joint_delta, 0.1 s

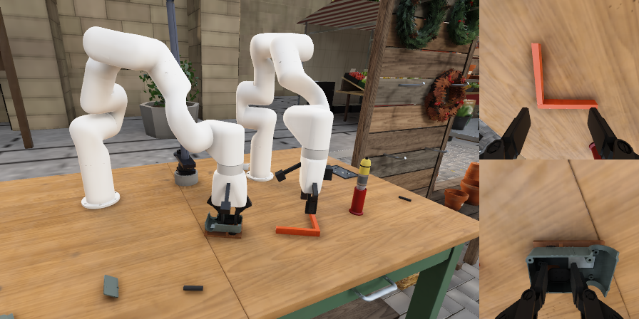R joints 53 22 -7 120 4 37 72, 407 36 49, 0 0 -100, -47 -88 0, 33. L joints 47 5 -39 137 5 39 -114, 481 269 92, 0 0 -100, -88 47 0, 80. Camera 1054 -230 480, -86 39 -33, 41 91 3

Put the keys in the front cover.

R500501500500500499500514 L500500500500501500500500
